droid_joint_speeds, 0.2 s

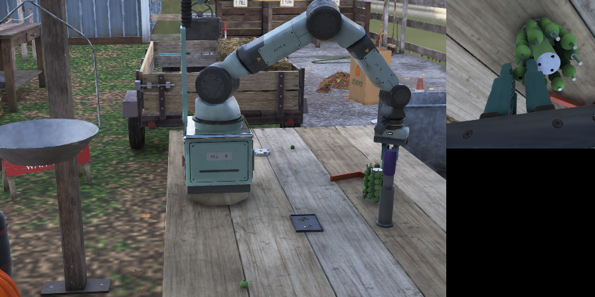R joints 20 53 17 91 -23 40 -47, 527 -112 124, -1 -1 -100, -83 56 0, 16. Camera -119 -1804 694, 7 96 -28, 100 -8 0

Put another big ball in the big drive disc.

[0.00, 0.00, 0.00, 0.00, 0.00, 0.00, 0.00, 0.67]
